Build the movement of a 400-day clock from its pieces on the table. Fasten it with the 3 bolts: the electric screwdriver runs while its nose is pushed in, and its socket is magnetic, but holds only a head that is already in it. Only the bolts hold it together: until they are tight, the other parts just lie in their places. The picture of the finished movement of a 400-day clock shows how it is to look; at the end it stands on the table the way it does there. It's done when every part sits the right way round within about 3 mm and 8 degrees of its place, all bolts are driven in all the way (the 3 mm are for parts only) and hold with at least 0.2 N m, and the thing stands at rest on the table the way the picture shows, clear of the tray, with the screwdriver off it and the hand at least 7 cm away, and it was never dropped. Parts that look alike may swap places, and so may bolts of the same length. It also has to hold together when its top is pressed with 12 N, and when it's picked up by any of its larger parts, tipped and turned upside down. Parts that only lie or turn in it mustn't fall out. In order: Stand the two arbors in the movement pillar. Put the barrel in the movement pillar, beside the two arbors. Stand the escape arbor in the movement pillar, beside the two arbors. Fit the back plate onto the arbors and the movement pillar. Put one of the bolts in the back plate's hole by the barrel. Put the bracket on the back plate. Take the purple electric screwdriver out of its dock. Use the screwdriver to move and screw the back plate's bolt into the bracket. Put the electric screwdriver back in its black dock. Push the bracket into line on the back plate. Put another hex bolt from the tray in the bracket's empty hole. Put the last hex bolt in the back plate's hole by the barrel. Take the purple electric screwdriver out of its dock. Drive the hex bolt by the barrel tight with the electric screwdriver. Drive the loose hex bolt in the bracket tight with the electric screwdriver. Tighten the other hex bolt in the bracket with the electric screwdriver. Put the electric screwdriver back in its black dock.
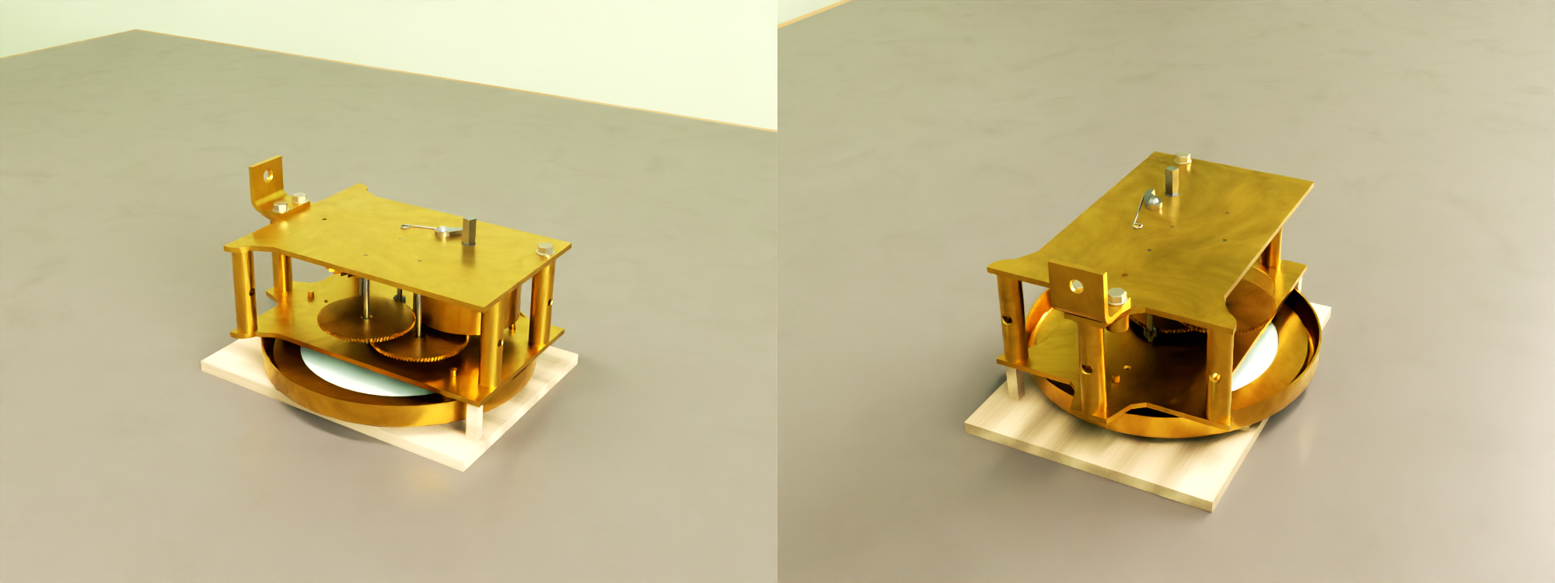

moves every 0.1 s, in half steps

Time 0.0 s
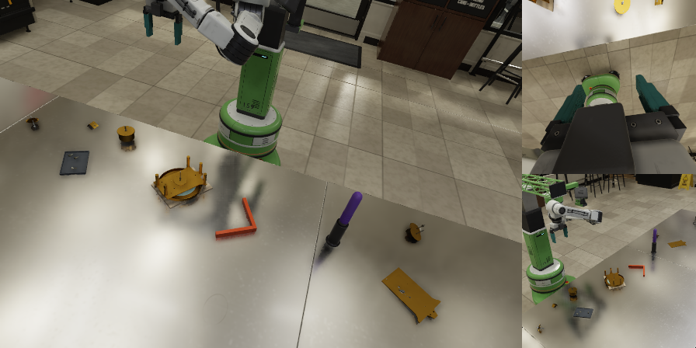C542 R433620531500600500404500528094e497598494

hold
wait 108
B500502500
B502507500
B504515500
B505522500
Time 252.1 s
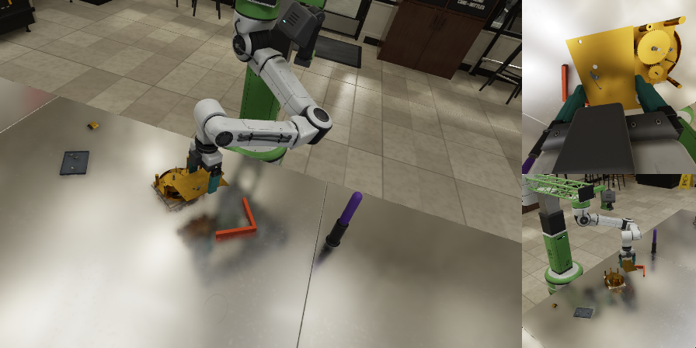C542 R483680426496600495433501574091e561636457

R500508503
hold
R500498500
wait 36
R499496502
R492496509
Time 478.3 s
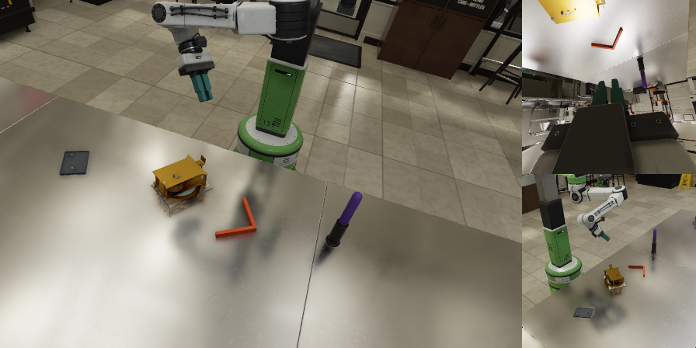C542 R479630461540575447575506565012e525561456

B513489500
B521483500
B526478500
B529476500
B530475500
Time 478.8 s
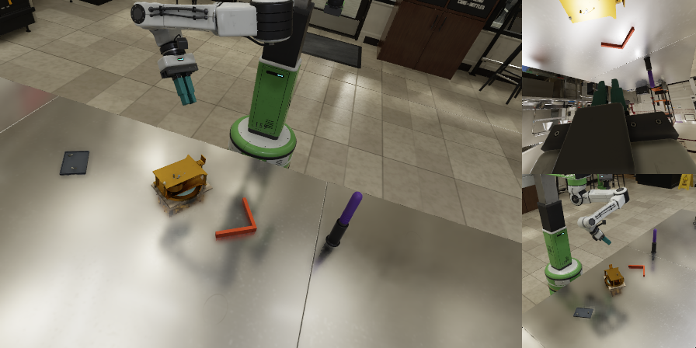C542 R466630452540575447575506565012e512561447

B529476500
B525480500
B518485500
B510492500
hold
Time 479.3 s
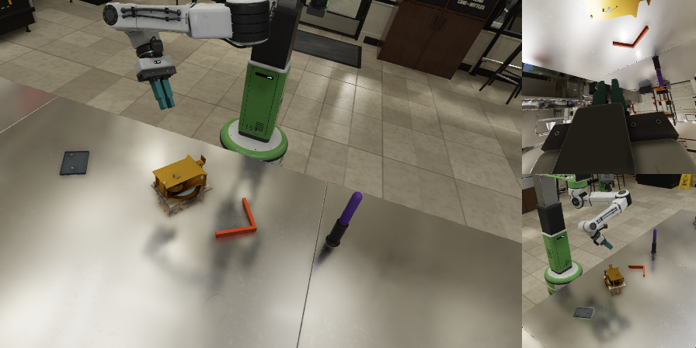C542 R454630444540575447575506565012e500561439

hold
hold
hold
hold
hold
hold
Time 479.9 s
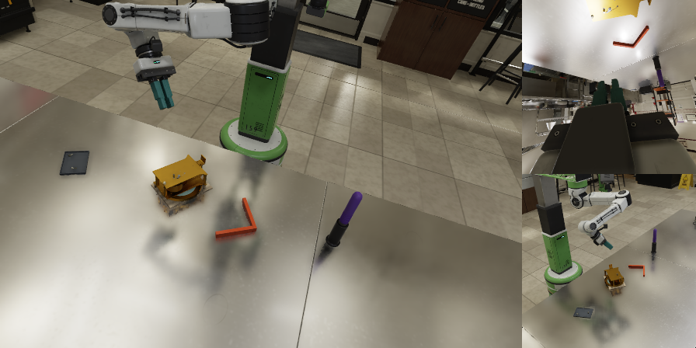C542 R454630444540575447575506565012e500561439

hold
hold
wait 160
R500500500502500501540
R504502498508498506500e518488500
R507504495514496514500
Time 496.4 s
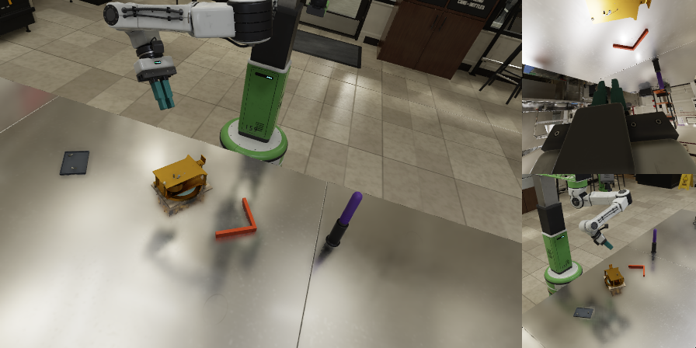C542 R455630443538578450575506566016e502560439

R512506492523494522500
R516508490531494529500
R522508487537490537500
R525508482543486542500
R536508470546482542500
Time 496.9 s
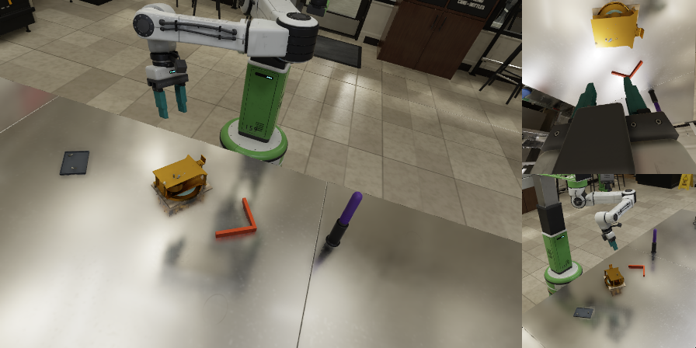C542 R460632440514597481566505575052e529567440

R549506458541476538500e628580540
R567506446528470526500e604582544
R580508439514468514500
R590508440503466505500
R598514444500464500500
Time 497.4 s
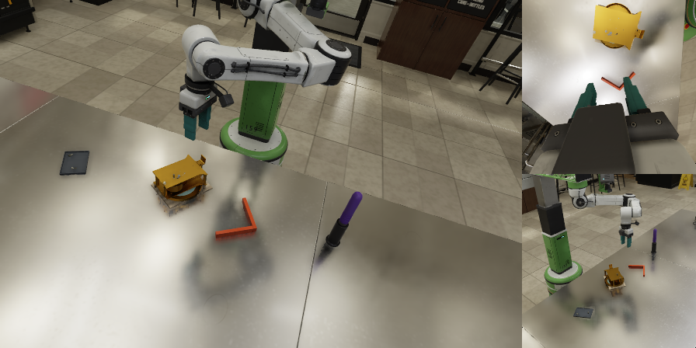C542 R479635425499600500542501591052e556582451

R601512452500462500500
R605510460500462500500
R607508467498464499500
R607508473500464497500e555500549
R607508478501464498500
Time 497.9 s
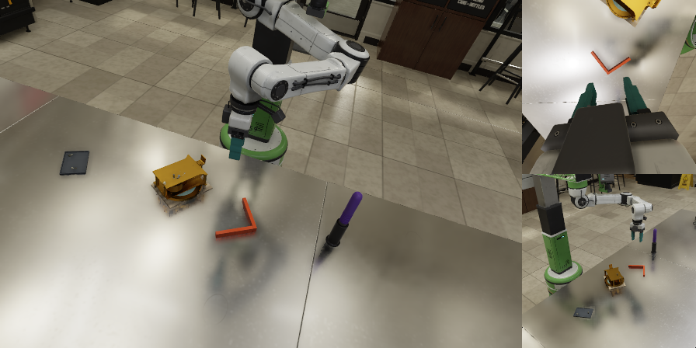C542 R507637415499600500509500600052e572585463

R609510482500464500500
R609512485498466499500e547504556
R610510488498466499500
R611508489500466500500
R611508489500466500500e532502546
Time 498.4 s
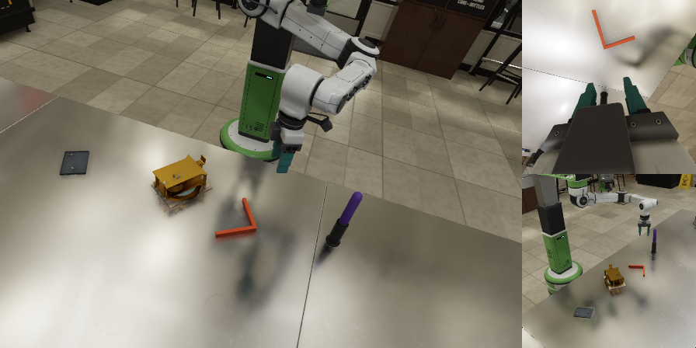C542 R537640411499600500478500597052e584587477

R611506489500464500500
R611508489498464499500
R613510488498466499500e520498532
R614510489501466498500
R613508491500466500500
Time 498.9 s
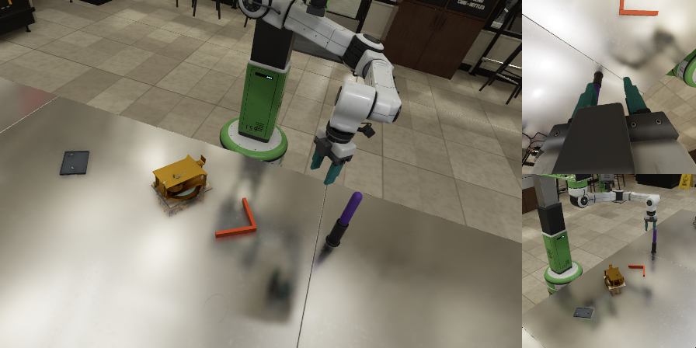C542 R567643408499600500448500585052e590586487

R610506491498466499500
R607506491498466499500e507494511
R600508493498468499500
R582514493498474499500
R556520495500482500500
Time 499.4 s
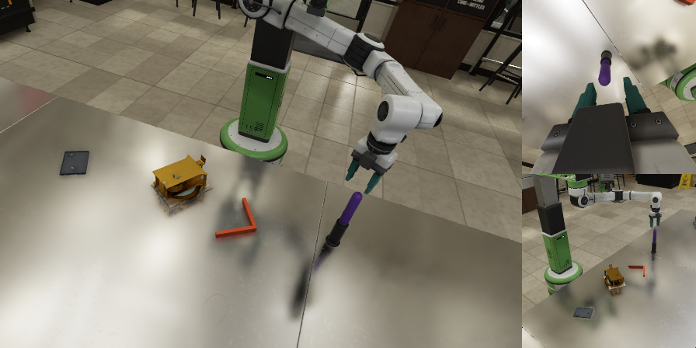C542 R592645406499600499427500568052e591587489

R527524496500490500500
R507522498
R500512500
R500504500
hold
hold
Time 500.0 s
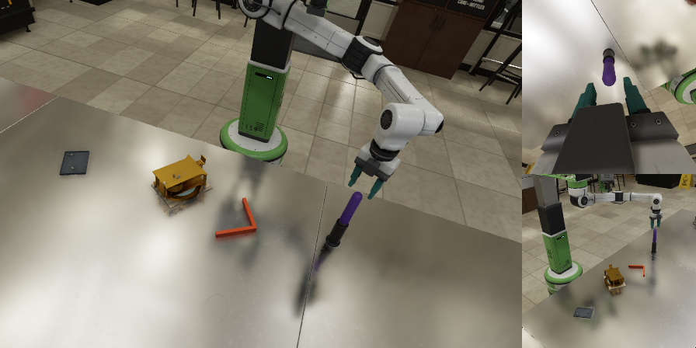C542 R594649406500600499425501566052e590589489

hold
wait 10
R500504500
R498516499501498498500
R497532497501496498500
R497548497501496498500
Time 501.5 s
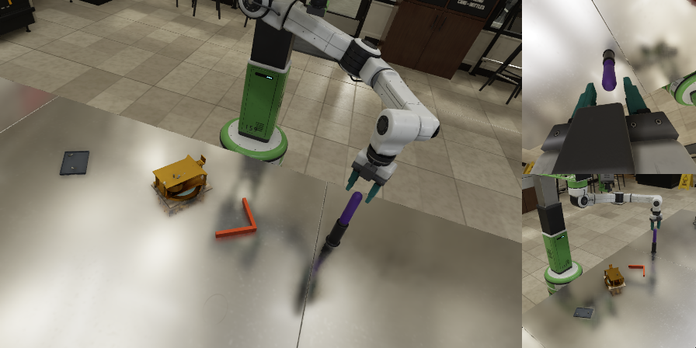C542 R594654405500600499424501565052e589591488

R500558500501496498500e492522494
R497562500
R497560500
R499558502
R502552501
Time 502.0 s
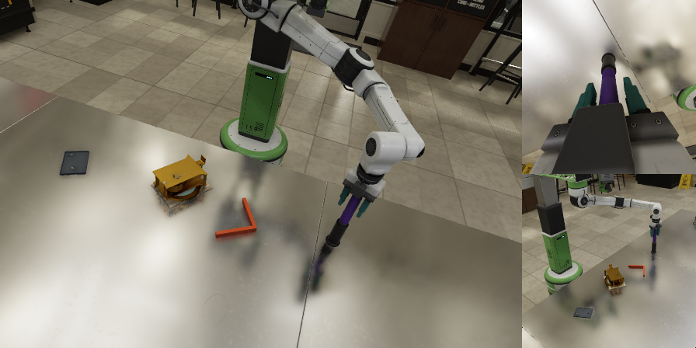C542 R593670405501600500423501564052e587598486

R502538501
R499524502
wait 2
R500508503500500500460
R500508503500500500460
R500508503500500500460
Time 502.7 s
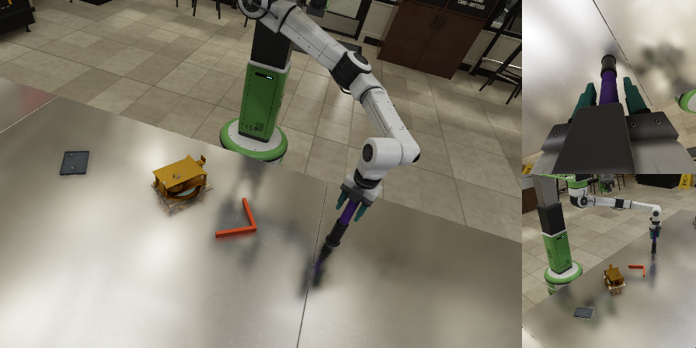C542 R593674405501600499423501564052e586601486

hold
hold
R499508502502500501460
R499508502502500501460
hold
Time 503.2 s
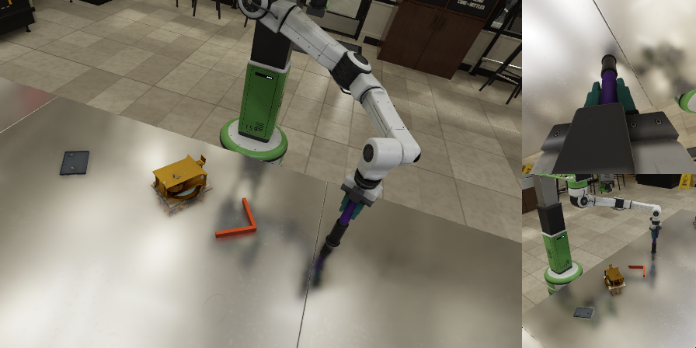C542 R593674405500600499423501564030e586601486

hold
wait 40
R500502503
R500490503
R500474503
R499452502
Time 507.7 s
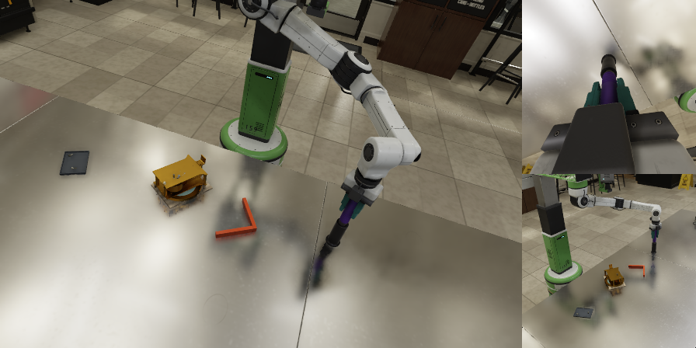C542 R593672405500600500423500564030e586600487

R501442498e512466502
R500440500
R500440500
R500442500
R501440498
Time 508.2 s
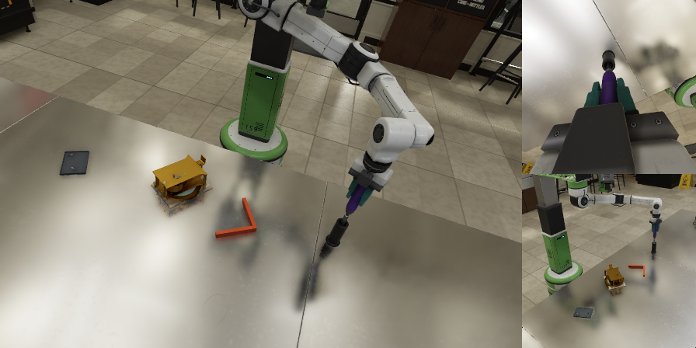C542 R594657405500600500423500564030e589592487

R500440500
R492444501e507468501
R471456504
R445468506
R420484511500500497500
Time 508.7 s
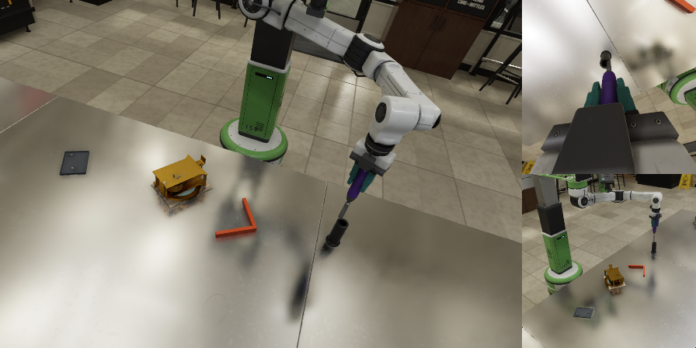C542 R588645406500600500423500564030e590587488

R403494512e500502500
R396498514501500498500
R395496516
R391496518501500498500e489504482
R391496518
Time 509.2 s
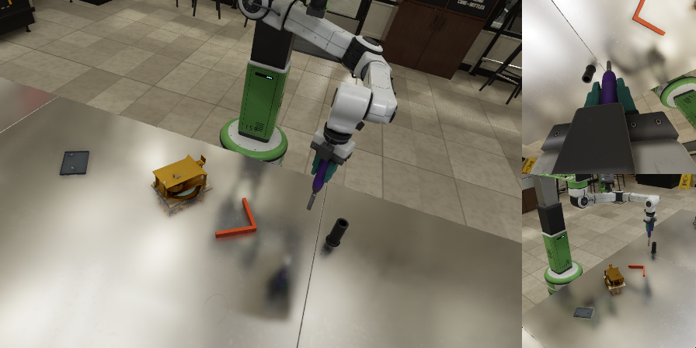C542 R561644410503600500423502563030e589588486

R391496518501502498500
R394498517e477506465
R392498513501500498500
R392500513
R391500515500500497500e463506451
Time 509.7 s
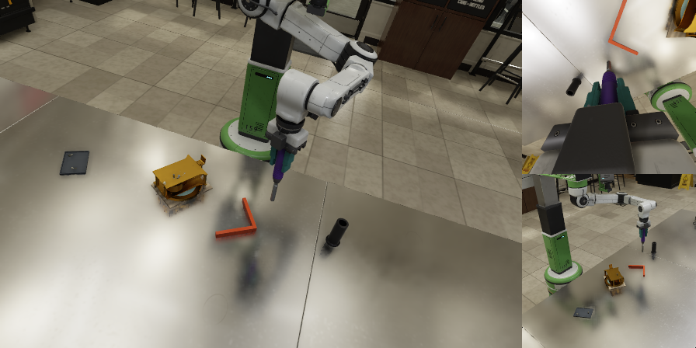C542 R532644414504600501423503564030e582590477

R392498516
R392496513e451500443
R392496513501500498500
R392496513
R392496513
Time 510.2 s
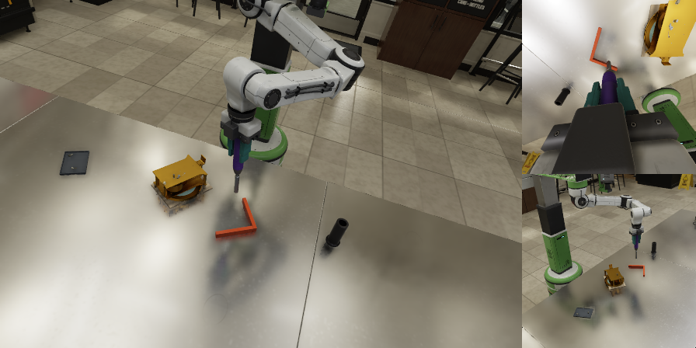C542 R503644418507600501423505564030e569591462

R393498512500500500500e429500445
R393500512500500497500
R393500515
R395500516
R395498516501502498500e411498459
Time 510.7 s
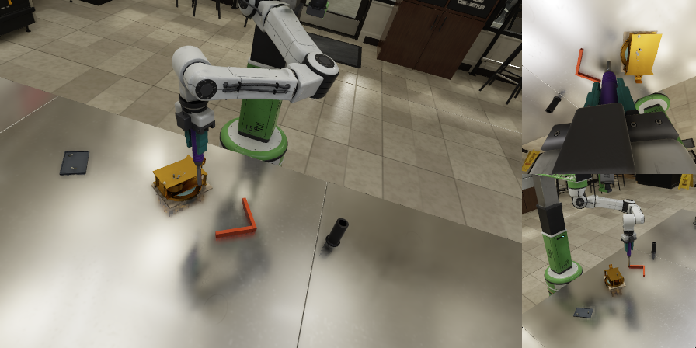C542 R475644422508600501423506564030e548592448

R392496516
R393496515498500499500
R405500514498500499500e411496475
R430514511
R457526508500500500500
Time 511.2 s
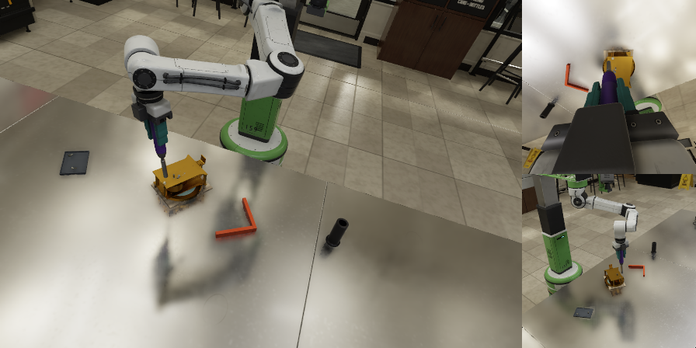C542 R450645425510599501424507564030e525591441

R482528503
R496522502
hold
R503502500
hold
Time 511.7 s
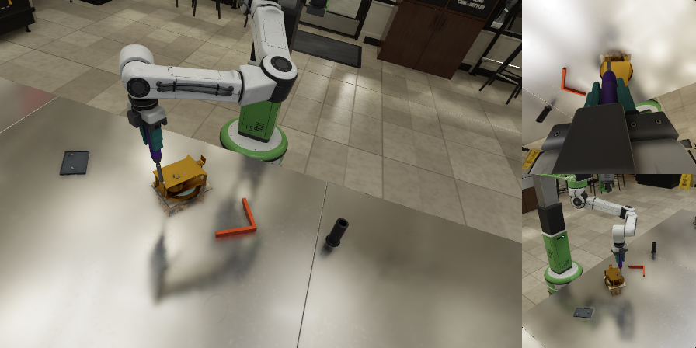C542 R448650426510600501424507564030e523594441

hold
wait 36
R500498503
R503502505
R506504508
R506504508
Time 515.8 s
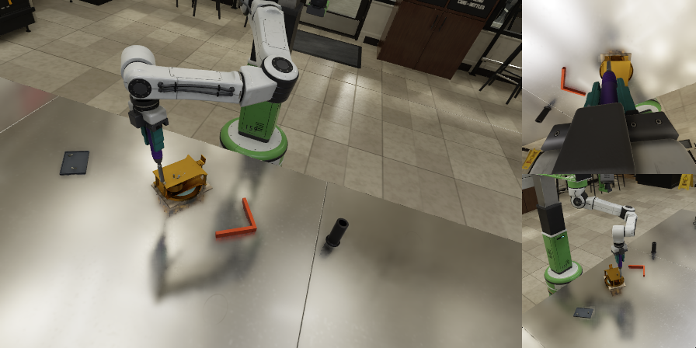C542 R449651427510600501424507564030e524595442

R506502508
R508502506
R505504504
R502504501
hold
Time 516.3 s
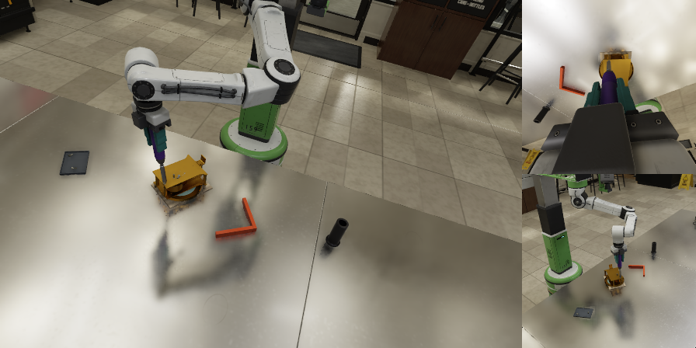C542 R450652428510600501424507564030e525596442

R500500500
hold
R499502502
hold
R500502500
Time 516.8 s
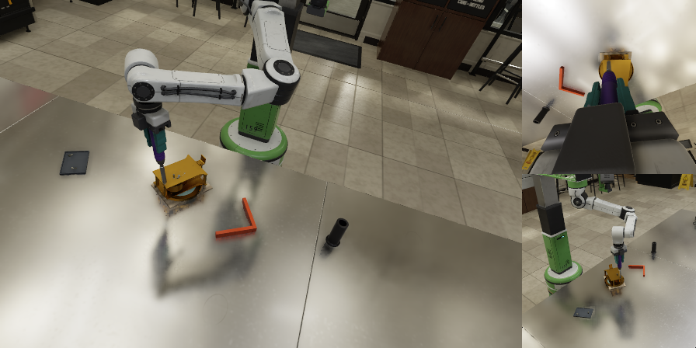C542 R450653428510600501424507564030e525597442

R498500499
R498500499
R500498500
hold
hold
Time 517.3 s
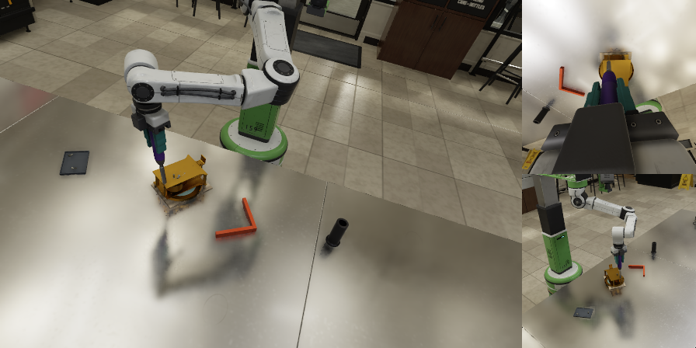C542 R450654428510599501424507564030e525597442

hold
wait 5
R500496500
R500494500500502500500
R500494500500514500500
R500496500503528500500
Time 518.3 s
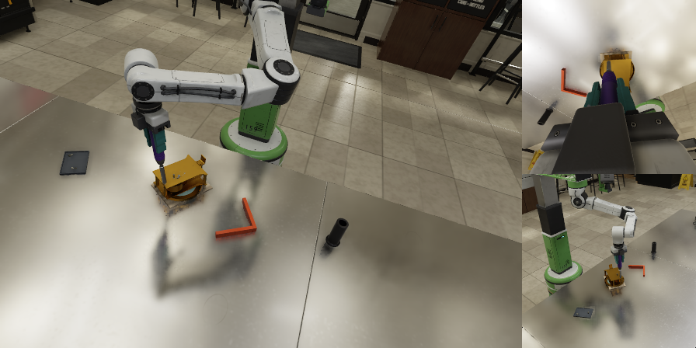C542 R450653428510600501426507567030e525597442

R502498501503534500500
R500500503503532500500
R500502500503522500500
R500504500
R500500500
